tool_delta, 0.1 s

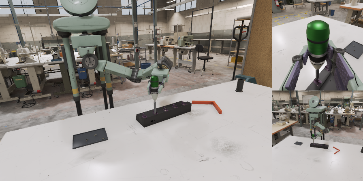R 74 244 679, -36 32 -88, -93 -1 37, 37. Base. Camera 429, -2 34 94, 100 6 0

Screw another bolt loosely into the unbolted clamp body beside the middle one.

R501500500500500500484 B500500500
